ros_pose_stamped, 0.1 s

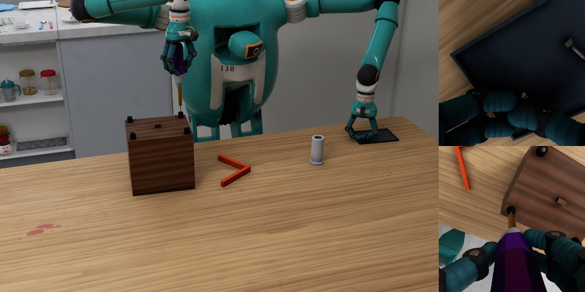R 343 -251 1099, 0 -4 -100, 44 -90 4, 21, tips 0 -19 145, 12 18 146, -12 20 146. L 322 393 763, 7 -5 -100, 61 80 0, 0, tips 0 5 128, 12 -5 129, -12 -4 129. Base. Camera 1937 -558 1650, -86 23 -45, 26 96 -1
right_pose: {position: {x: 0.3428, y: -0.2505, z: 1.0987}, orientation: {x: 0.974, y: 0.226, z: -0.004, w: 0.021}}
right_gripper: {position: 0.0207}
right_thumb: {thumb_x: 0.0000, thumb_y: -0.0185, thumb_z: 0.1449}
right_index: {index_x: 0.0115, index_y: 0.0182, index_z: 0.1457}
right_middle: {middle_x: -0.0115, middle_y: 0.0203, middle_z: 0.1463}
left_pose: {position: {x: 0.3216, y: 0.3929, z: 0.7628}, orientation: {x: 0.320, y: 0.947, z: -0.014, w: 0.041}}
left_gripper: {position: 0.0000}
left_thumb: {thumb_x: 0.0000, thumb_y: 0.0051, thumb_z: 0.1280}
left_index: {index_x: 0.0115, index_y: -0.0047, index_z: 0.1292}
left_middle: {middle_x: -0.0115, middle_y: -0.0037, middle_z: 0.1286}
base: {forward: 0.0000, left: 0.0000, turn_left: 0.000}

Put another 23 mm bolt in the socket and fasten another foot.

right_pose: {position: {x: 0.3430, y: -0.2495, z: 1.0987}, orientation: {x: 0.974, y: 0.227, z: -0.004, w: 0.021}}
right_gripper: {position: 0.0058}
right_thumb: {thumb_x: 0.0000, thumb_y: 0.0067, thumb_z: 0.1328}
right_index: {index_x: 0.0115, index_y: -0.0035, index_z: 0.1360}
right_middle: {middle_x: -0.0115, middle_y: -0.0029, middle_z: 0.1372}
left_pose: {position: {x: 0.3227, y: 0.3948, z: 0.7615}, orientation: {x: 0.320, y: 0.946, z: -0.011, w: 0.041}}
left_thumb: {thumb_x: 0.0000, thumb_y: 0.0042, thumb_z: 0.1280}
left_index: {index_x: 0.0115, index_y: -0.0029, index_z: 0.1288}
left_middle: {middle_x: -0.0115, middle_y: -0.0039, middle_z: 0.1296}
